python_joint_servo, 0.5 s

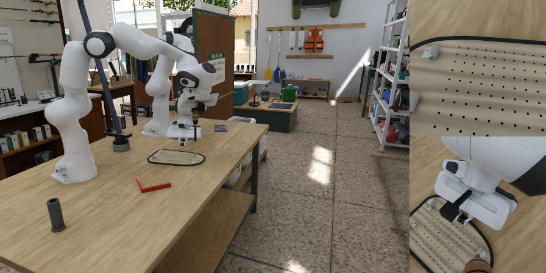R joints 16 18 20 107 31 69 63, 485 55 276, -46 38 -80, 66 75 -2, 33. L joints -8 21 39 149 133 30 1, 381 83 60, 22 -73 -65, -96 -28 0, 3. Camera 1134 -1221 605, -40 86 -32, 91 42 -2
right.servo_j([0.283, 0.308, 0.352, 1.868, 0.545, 1.213, 1.104])
right.gripper.move(0.033)
left.servo_j([-0.139, 0.370, 0.684, 2.605, 2.321, 0.528, 0.018])
left.gripper.move(0.003)

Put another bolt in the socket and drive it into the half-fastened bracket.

right.servo_j([0.294, 0.410, 0.343, 1.863, 0.532, 1.124, 1.063])
right.gripper.move(0.023)
left.servo_j([-0.061, 0.471, 0.609, 2.553, 2.439, 0.489, -0.104])
left.gripper.move(0.000)
